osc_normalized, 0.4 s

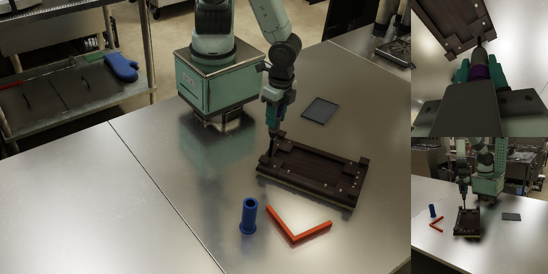R 350 -48 193, 0 0 -100, 16 -99 0, 33. Camera 972 -709 882, -63 42 -65, 56 83 0

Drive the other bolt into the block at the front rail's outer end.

[0.002, 0.003, -0.003, 0.000, 0.000, 0.000, 0.51]
